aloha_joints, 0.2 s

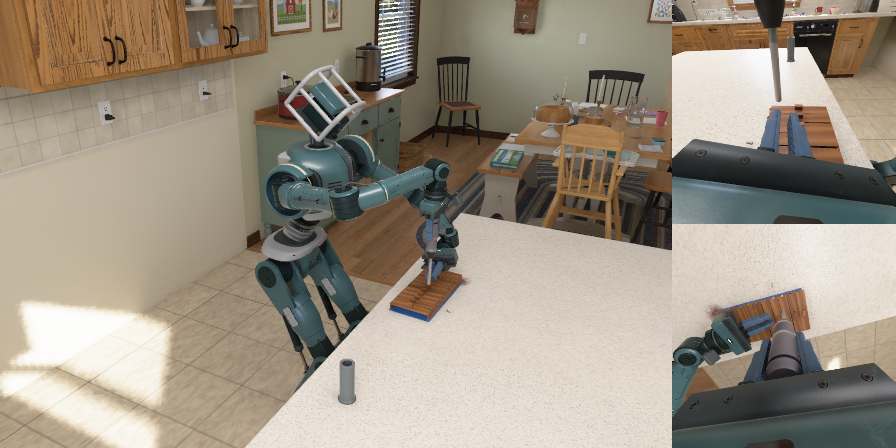R joints 101 27 -85 84 -81 100 62, 500 -107 272, -1 1 -100, -6 -100 -1, 32. L joints 53 29 -74 82 134 -36 82, 489 -56 100, 5 -96 -26, -97 2 -26, 12. Torso joints 354. Base. Camera 1035 -1652 985, -45 80 -39, 87 49 0
[0.931, 0.507, -1.300, 1.429, 2.343, -0.635, 1.428, 0.11, 1.754, 0.463, -1.484, 1.463, -1.412, 1.753, 1.081, 0.29, 0.354, 0.000, 0.000, 0.000]

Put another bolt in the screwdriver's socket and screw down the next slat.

[0.960, 0.516, -1.329, 1.485, 2.201, -0.579, 1.321, 0.11, 1.722, 0.493, -1.501, 1.452, -1.443, 1.726, 1.035, 0.00, 0.354, 0.000, 0.000, 0.001]
